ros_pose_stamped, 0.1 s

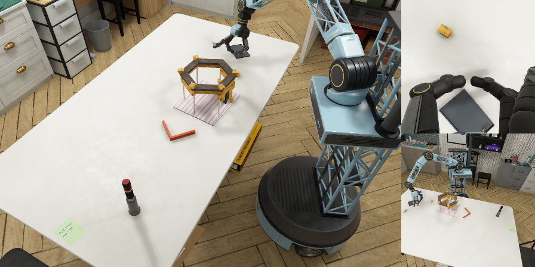R 521 -606 63, 18 35 -92, 94 -32 6, 9, tips 0 -17 158, 30 125 157, 0 15 161, -30 124 157. Base. Camera 569 1095 1154, 6 -68 -73, -100 -10 0
pose: {position: {x: 0.5214, y: -0.6062, z: 0.0627}, orientation: {x: -0.793, y: -0.575, z: -0.178, w: 0.093}}
gripper: {position: 0.0087}
thumb: {thumb_x: 0.0000, thumb_y: -0.0171, thumb_z: 0.1578}
index: {index_x: 0.0303, index_y: 0.1249, index_z: 0.1568}
middle: {middle_x: 0.0000, middle_y: 0.0149, middle_z: 0.1606}
ring: {ring_x: -0.0303, ring_y: 0.1242, ring_z: 0.1573}
base: {forward: 0.0000, left: 0.0000, turn_left: 0.000}

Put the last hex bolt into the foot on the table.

pose: {position: {x: 0.5240, y: -0.6241, z: 0.0630}, orientation: {x: -0.722, y: -0.679, z: -0.111, w: 0.072}}
thumb: {thumb_x: 0.0000, thumb_y: -0.0176, thumb_z: 0.1579}
index: {index_x: 0.0303, index_y: 0.1248, index_z: 0.1571}
middle: {middle_x: 0.0000, middle_y: 0.0143, middle_z: 0.1604}
ring: {ring_x: -0.0303, ring_y: 0.1244, ring_z: 0.1572}
base: {forward: 0.0001, left: 0.0000, turn_left: 0.000}
